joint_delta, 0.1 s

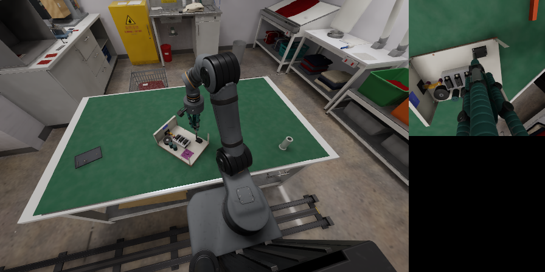R joints 1 -16 22 108 -16 59 15, 544 85 157, -1 0 -100, -27 -96 0, 30. Torso joints 707. Base. Camera 13 153 772, 58 -13 -80, -22 -98 0

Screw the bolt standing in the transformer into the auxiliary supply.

R500500497498498508497471 B500500500
